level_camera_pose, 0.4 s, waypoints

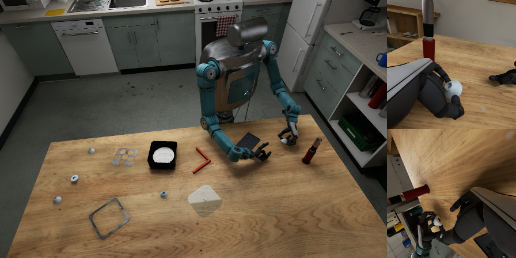R 410 1067 787, 82 -22 52, 38 90 -21, 38, tips 15 10 125, 15 83 126, 6 44 74. L 527 1102 860, -64 66 -40, -53 0 85, 21, tips 17 -22 107, 17 -71 107, 6 -45 63. Base. Camera 1902, -2 75 67, 100 3 0
R603767447582478552538590479038t500500500i500500500m500500500 L632776465436566460447500585021t500500500i500500500m500500500 B500500500

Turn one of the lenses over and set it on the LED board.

R610768452582478553538590479038 L631772464422540451447500585006t500491497i501508497
